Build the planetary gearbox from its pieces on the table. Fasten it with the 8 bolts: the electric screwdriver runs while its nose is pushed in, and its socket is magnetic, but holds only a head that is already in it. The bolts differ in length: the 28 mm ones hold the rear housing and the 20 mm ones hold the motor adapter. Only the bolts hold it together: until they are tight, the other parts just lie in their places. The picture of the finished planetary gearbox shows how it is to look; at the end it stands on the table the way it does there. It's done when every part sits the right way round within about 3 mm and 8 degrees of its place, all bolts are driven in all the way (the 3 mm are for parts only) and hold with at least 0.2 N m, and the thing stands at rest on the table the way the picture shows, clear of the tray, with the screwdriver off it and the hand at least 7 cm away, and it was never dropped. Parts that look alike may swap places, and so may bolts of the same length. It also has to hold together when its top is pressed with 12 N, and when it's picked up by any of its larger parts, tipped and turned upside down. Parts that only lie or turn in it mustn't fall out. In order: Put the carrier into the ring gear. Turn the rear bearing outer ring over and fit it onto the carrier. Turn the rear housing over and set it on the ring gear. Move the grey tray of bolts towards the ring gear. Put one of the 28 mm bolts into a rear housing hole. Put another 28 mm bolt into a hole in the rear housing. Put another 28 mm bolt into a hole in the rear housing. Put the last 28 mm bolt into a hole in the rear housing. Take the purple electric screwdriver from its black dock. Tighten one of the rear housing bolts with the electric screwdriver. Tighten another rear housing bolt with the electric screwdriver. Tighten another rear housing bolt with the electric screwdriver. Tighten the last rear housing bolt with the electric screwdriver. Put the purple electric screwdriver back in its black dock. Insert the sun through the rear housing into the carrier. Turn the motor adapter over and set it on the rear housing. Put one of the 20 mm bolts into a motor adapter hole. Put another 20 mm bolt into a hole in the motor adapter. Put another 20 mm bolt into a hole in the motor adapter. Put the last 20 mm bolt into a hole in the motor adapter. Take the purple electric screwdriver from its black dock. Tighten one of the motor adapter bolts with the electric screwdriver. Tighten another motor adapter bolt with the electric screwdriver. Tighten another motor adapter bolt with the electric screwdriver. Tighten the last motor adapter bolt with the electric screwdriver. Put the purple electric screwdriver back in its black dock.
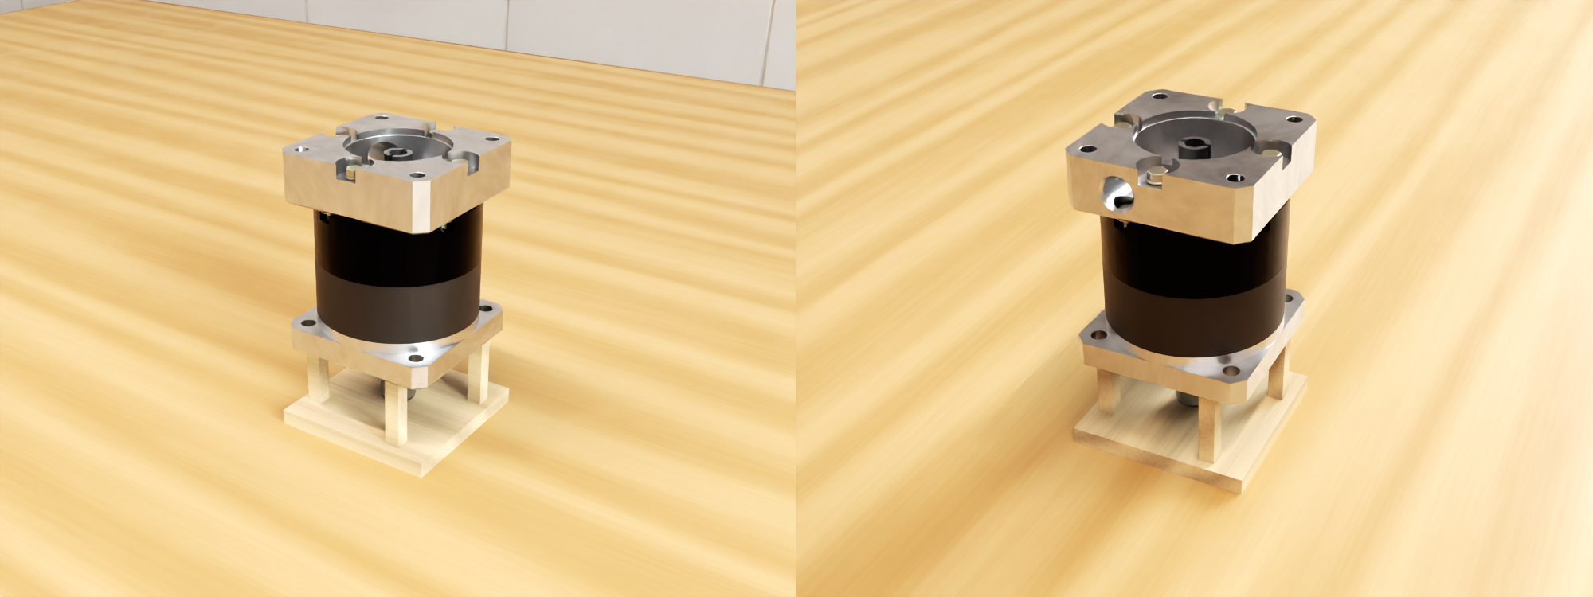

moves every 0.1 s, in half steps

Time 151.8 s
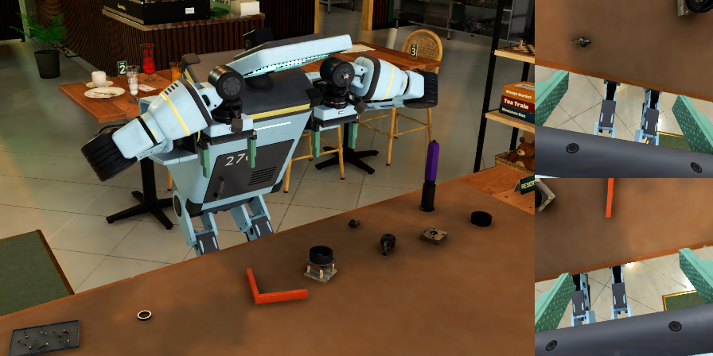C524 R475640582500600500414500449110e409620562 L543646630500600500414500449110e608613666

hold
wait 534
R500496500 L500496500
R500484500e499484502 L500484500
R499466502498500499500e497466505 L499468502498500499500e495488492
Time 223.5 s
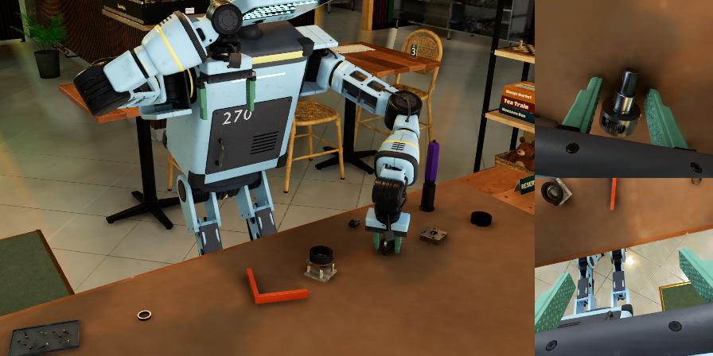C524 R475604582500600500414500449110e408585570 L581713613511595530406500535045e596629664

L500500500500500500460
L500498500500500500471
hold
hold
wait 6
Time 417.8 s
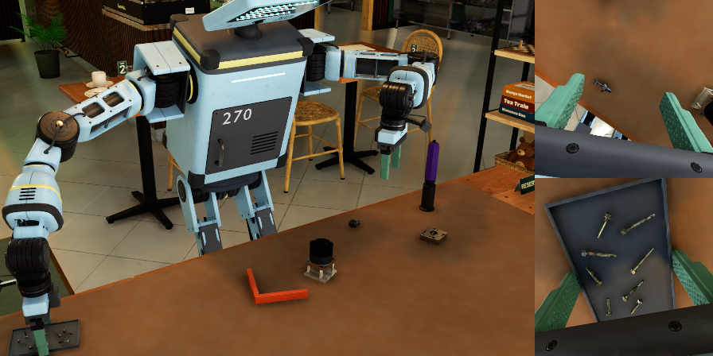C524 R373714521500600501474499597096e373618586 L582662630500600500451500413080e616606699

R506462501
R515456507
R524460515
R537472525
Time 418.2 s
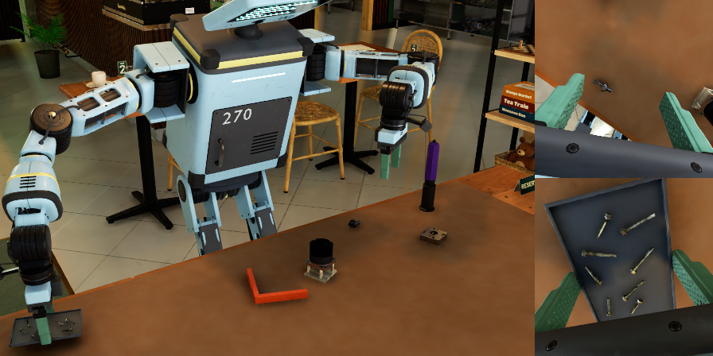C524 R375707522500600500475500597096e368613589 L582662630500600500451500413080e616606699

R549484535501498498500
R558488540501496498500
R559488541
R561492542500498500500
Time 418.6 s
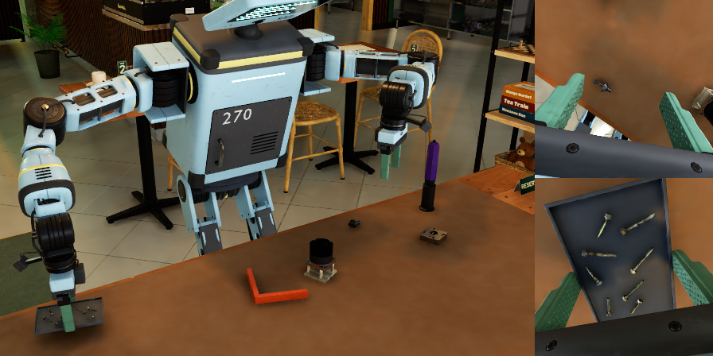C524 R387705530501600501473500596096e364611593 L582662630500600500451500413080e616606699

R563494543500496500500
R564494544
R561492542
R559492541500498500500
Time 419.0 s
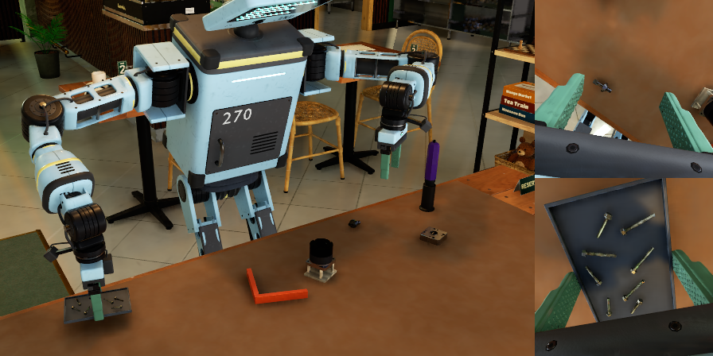C524 R400705539501600501471500596096e363610594 L582662630500600500451500413080e616606699

R560492539500496500500
R563494539501496498500e510496487
R564496537501496498500
R565494540
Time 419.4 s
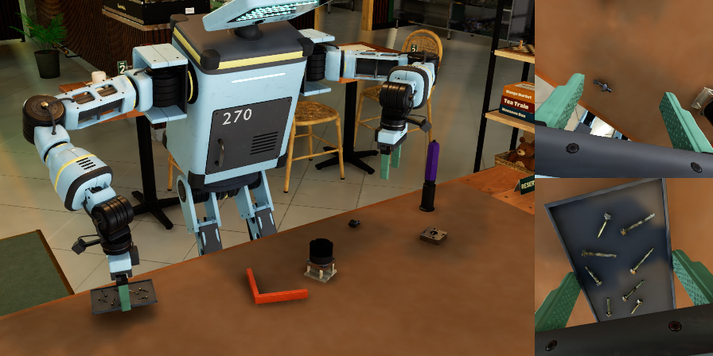C524 R414705547501600501469500595096e365610592 L582662630500600500451500413080e616606699

R563496546500498500500
R557500542500496500500
R551504536
R538512526
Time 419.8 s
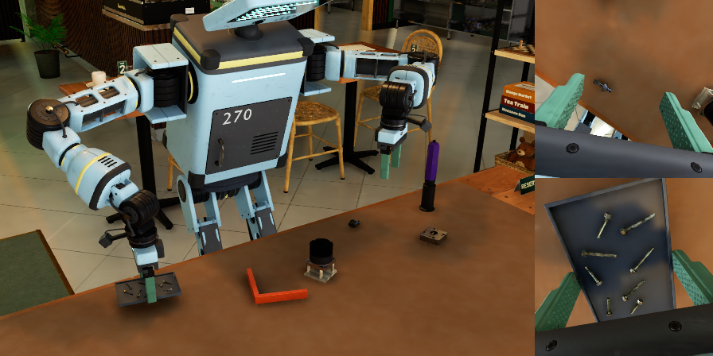C524 R426706556501600501467500594096e368612589 L582662630500600500451500413080e616606699

R529520518
R513524510
R504524505
R499520502500498500500
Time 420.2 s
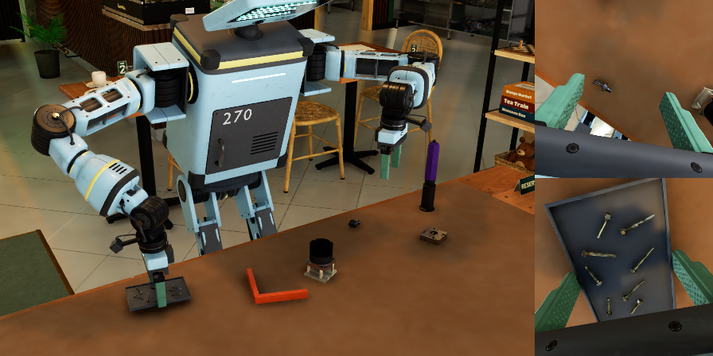C524 R430712559501600501467499594096e371614586 L582662630500600500451500413080e616606699

R502512501
R502506501
R501502503
R501500503
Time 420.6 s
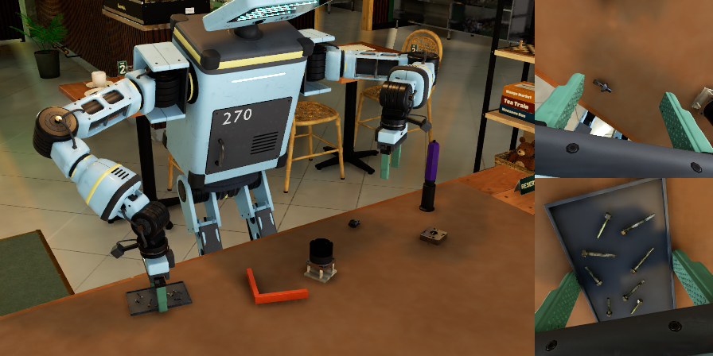C524 R430714559501600501466500594096e372615585 L582662630500600500451500413080e616606699

R501502503
hold
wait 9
R501508503500502500514
hold
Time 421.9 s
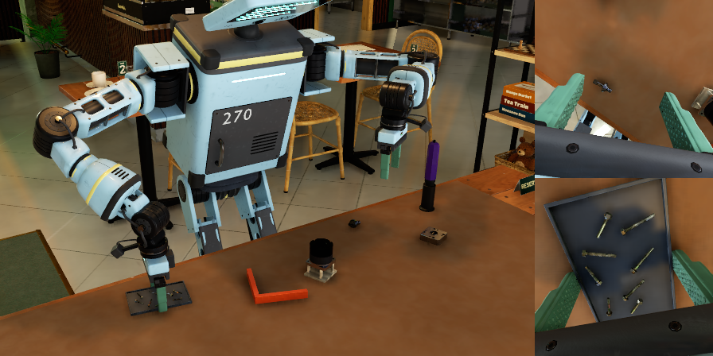C524 R430714559501600501466500594096e372615585 L582662630500600500451500413080e616606699

R500508500500500500500
hold
hold
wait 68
R499502497
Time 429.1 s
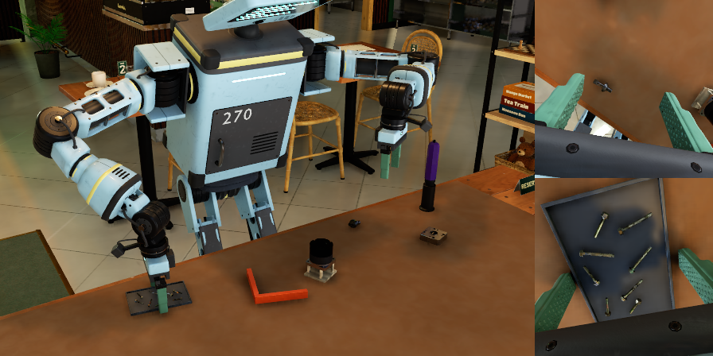C524 R430715559501600500467500594109e372615585 L582662630500600500451500413080e616606699

R499494497
R499482497502498501500
R500470500502494501500
R502468501502486504460
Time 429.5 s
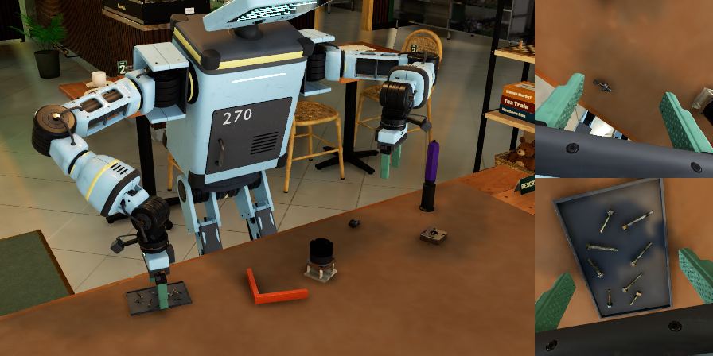C524 R430710559500600501464499593109e371614586 L582662630500600500451500413080e616606699

R502470501506478506460
R502478501508468510460
R501490503512458512460
R501496503513452513460e531498477
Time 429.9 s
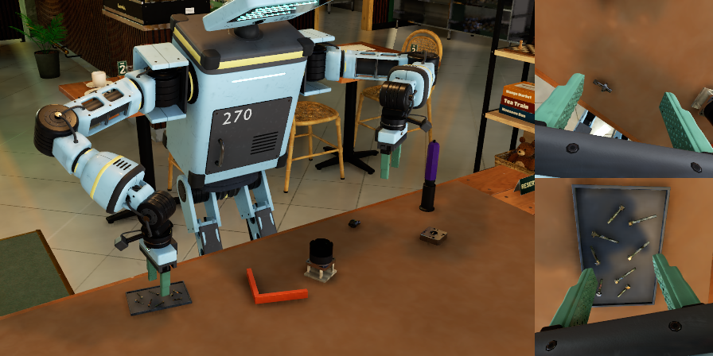C524 R430706559492599507441489580053e373613584 L582662630500600500451500413080e616606699

R502498501515450514460
R503496499516450512467
R503498499517450510500
R503496499520452510500
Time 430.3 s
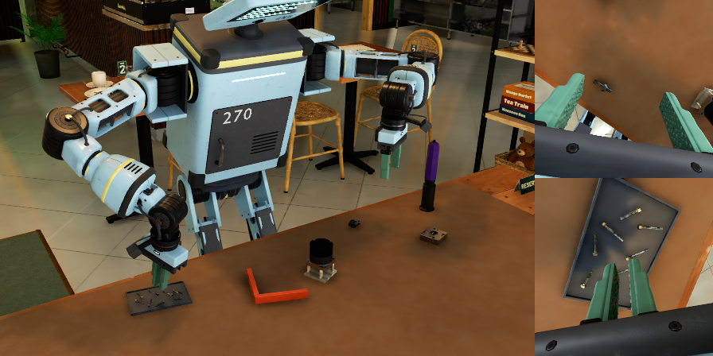C524 R431705559480597514417476551012e380614579 L582662630500600500451500413080e616606699

R503496499521452508500
R503496499523452509500
R502496501524452507500e538500481
R502498501525452506500
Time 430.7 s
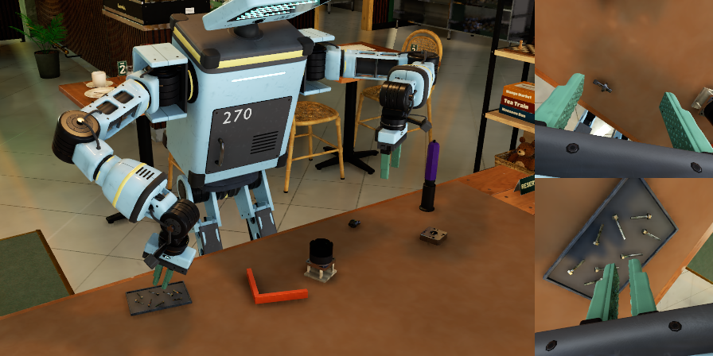C524 R431704559468592521407465513012e388614575 L582661630500600500451500413080e616606699

R504496498526454504500
R503498499527454505500
R503496499530454504500
R502496501530456504500
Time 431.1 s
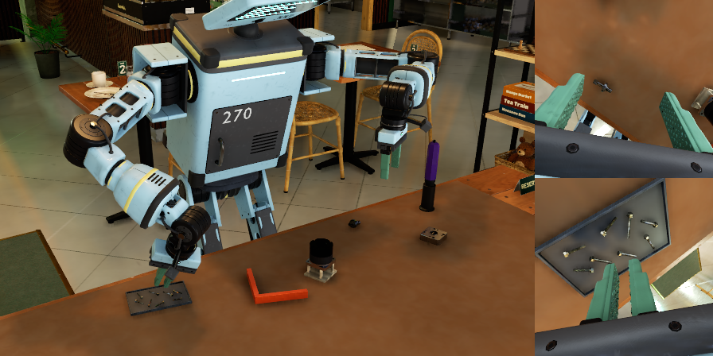C524 R432704559457586527411464473012e395616572 L582662630500600500451500413080e616606699

R502494501531458503500
R502494501534458502500e536502487
R502496501534458502500
R503496499535460500500
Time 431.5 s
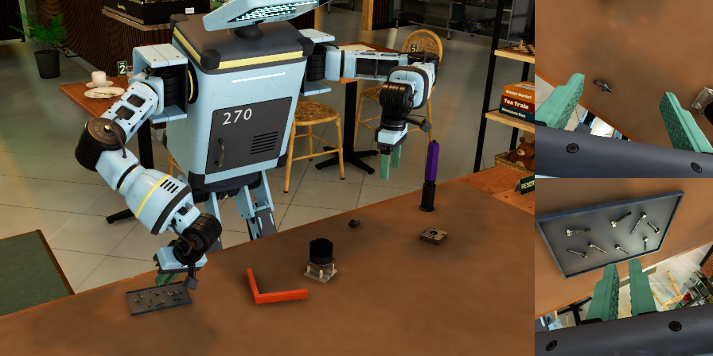C524 R432703559447578532425474439012e403617570 L582662630500600500451500413080e616606699

R504494500538462500500
R504498500536464499500
R505504499533468499500
R504508500526474500500
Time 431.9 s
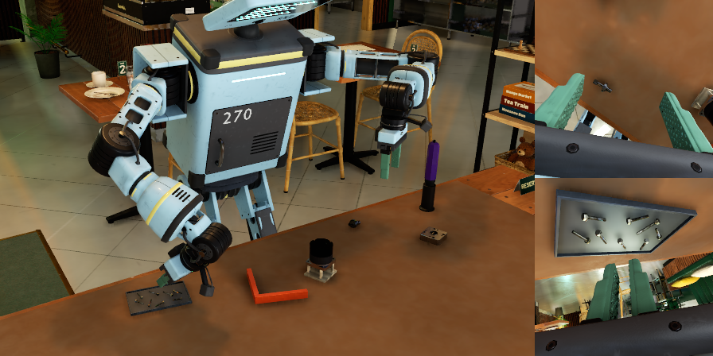C524 R433703559438569537443493418012e410620568 L582662630500600500451500413080e616606699

R502512501519482500500
R499514502512488500500
R497516501
R498512499
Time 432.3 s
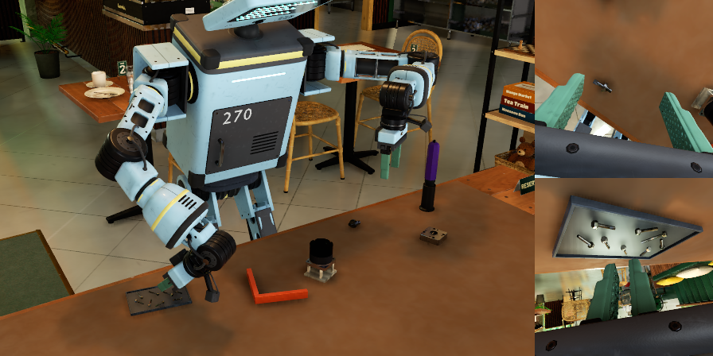C524 R433706559436567538449500414012e414623568 L582662630500600500451500413080e616606699

hold
hold
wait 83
R499502502
R497504501
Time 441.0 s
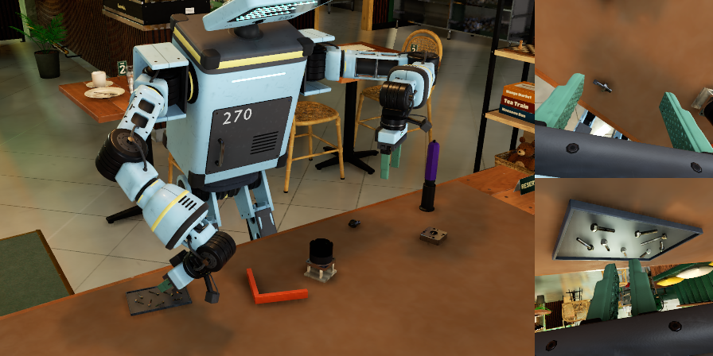C524 R433706559436567537449499414012e414623568 L582662630500600500451500413080e616606699

R495506501
R491510504
R487514506501500498500
R486518508
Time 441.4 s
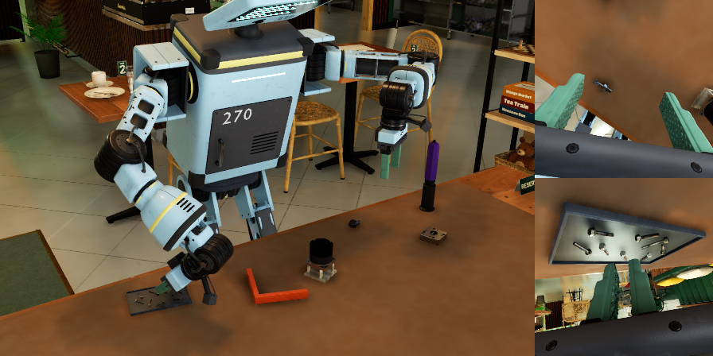C524 R431708560436567538449500414012e413624569 L582662630500600500451500413080e616606699

R486518508
R486516508
R489514507500502500500
R490510505e500498500
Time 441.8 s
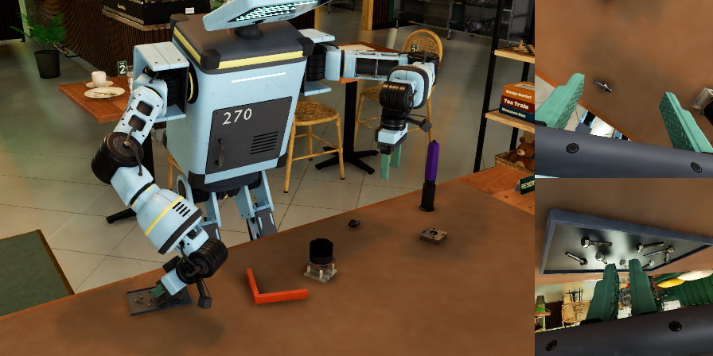C524 R429712561436567538449500414012e411626570 L582662630500600500451500413080e616606699

R493506503
hold
hold
hold
R499504502500500500496
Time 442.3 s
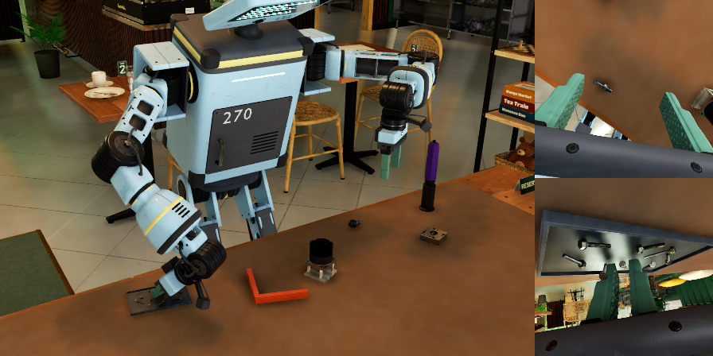C524 R428712562437567539448500414012e412625569 L582662630500600500451500413080e616606699

hold
R497504501500500500496
R497504501499500502497
hold
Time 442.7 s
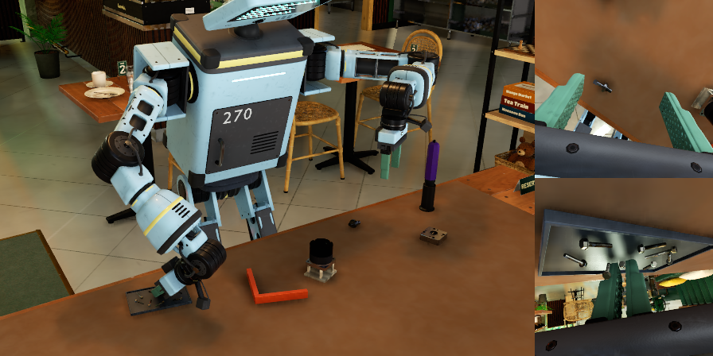C524 R428712562436567539448501414006e412625569 L582662630500600500451500413080e616606699

hold
R498504499498498499500
hold
hold
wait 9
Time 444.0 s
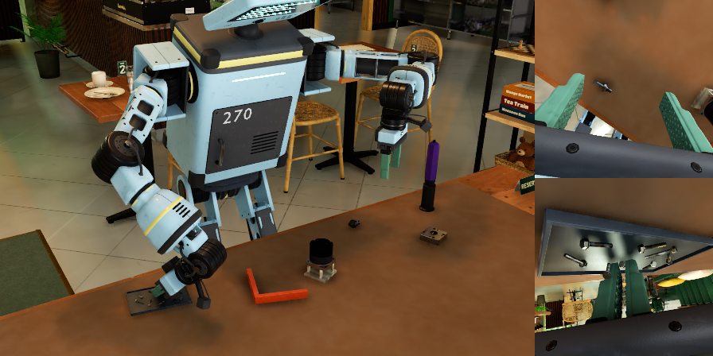C524 R428712562436567538449500414006e412625569 L582662630500600500451500413080e616606699

R498500499
R498492499
R505482499497502498500
R516472500493502496500
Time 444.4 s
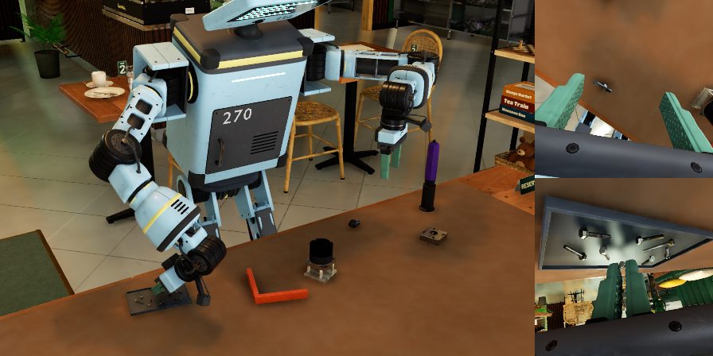C524 R429709562437568537448499414006e410624569 L582662630500600500451500413080e616606699

R535468505488502493500
R553468509481502489500
R573470512474504482500
R587476515469504478500
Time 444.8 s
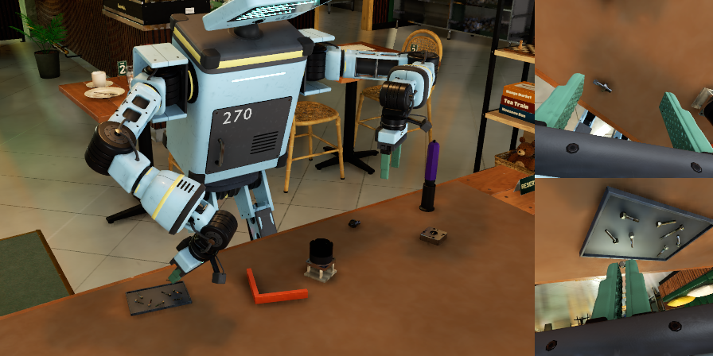C524 R442703564446580526446491416006e408619569 L582662630500600500451500413080e616606699

R597478517468506476500e516478493
R603480519466506475500
R602480518467508473500
R599478518470508472500
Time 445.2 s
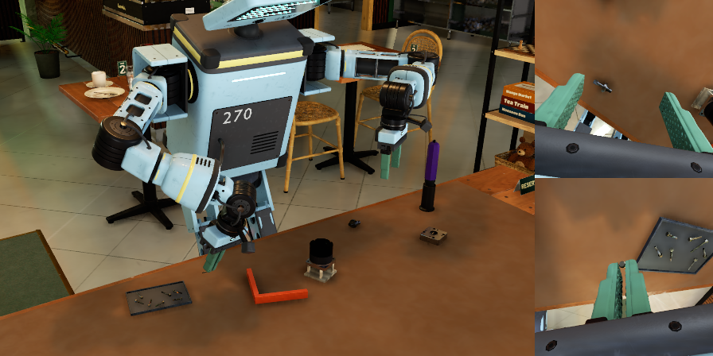C524 R463698568463593507439482423006e413615567 L582662630500600500451500413080e616606699

R597474517470508472500
R600472517470508472500e538488495
R600472517471508471500
R602474518472508469500
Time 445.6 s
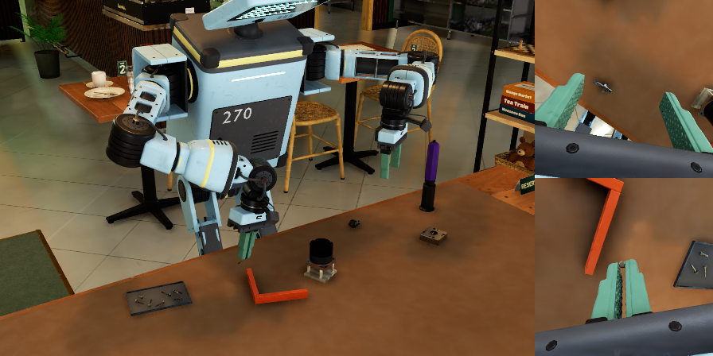C524 R485692571483598487431479431006e421613566 L582662630500600500451500413080e616606699

R601478519473508467500
R602474518473508467500e554498500
R602472520474508465500
R601472522474508465500
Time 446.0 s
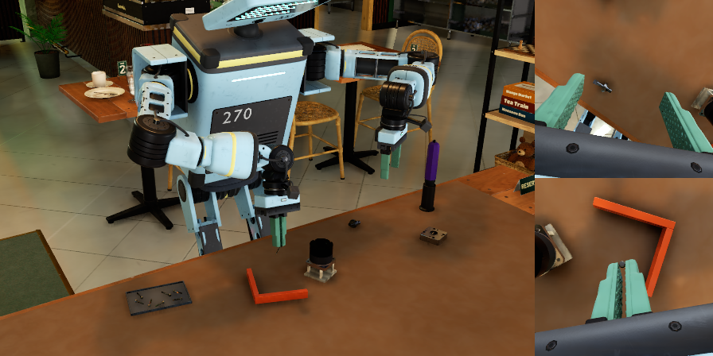C524 R507686575506595468422484439006e433614566 L582662630500600500451500413080e616606699

R598474520477508465500e560508509
R599474518477508465500
R592478514479506469500
R580488511483504471500
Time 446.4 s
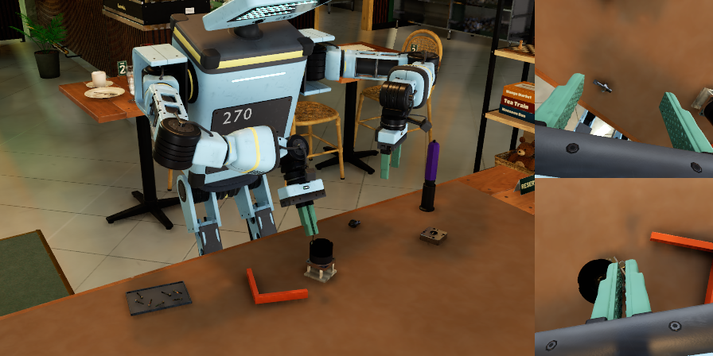C524 R528681579525584453416495446006e446616569 L582662630500600500451500413080e616606699

R559502508487504478500
R538514507492502486500e528516512
R520518505495500492500
R506516501
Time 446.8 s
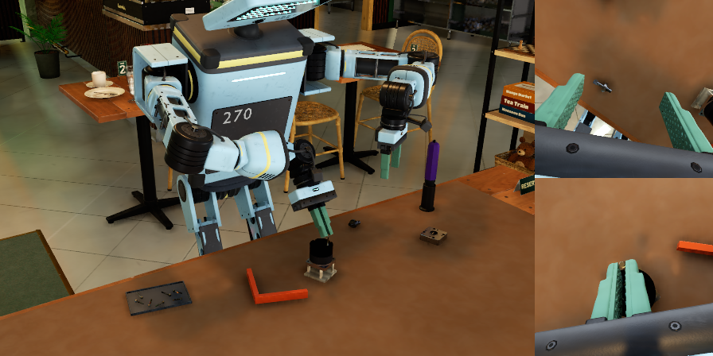C524 R535684580533579448415500447006e452620572 L582662630500600500451500413080e616606699

R500512500
hold
hold
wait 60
R499502502501500498500
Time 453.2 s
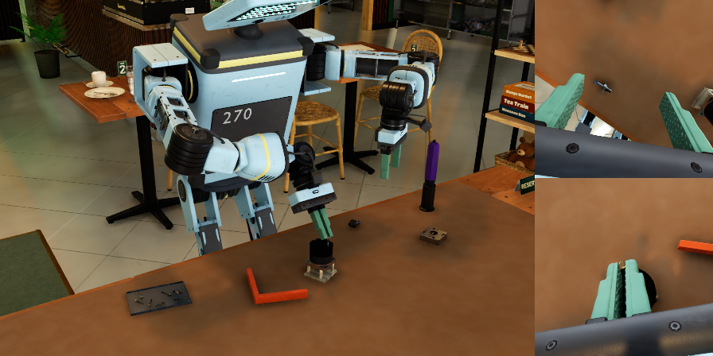C524 R535685580533579448415500447006e452621572 L582662630500600500451500413080e616606699

R499504502502500497500
R500504500503500495500
R498504499503500495500
R500504500503500495500
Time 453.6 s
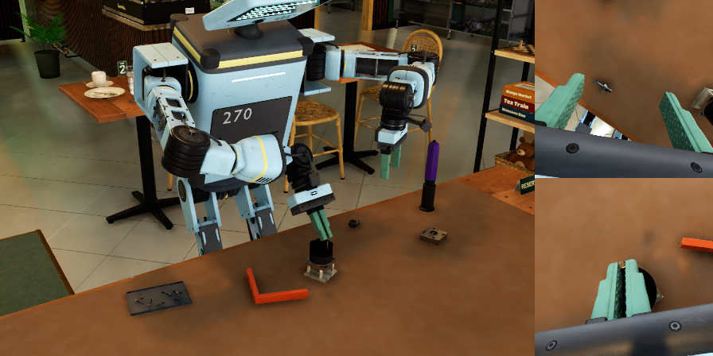C524 R535686580535579450415504447006e451622572 L582662630500600500451500413080e616606699

R502504501503500495500
hold
hold
R499500502
hold
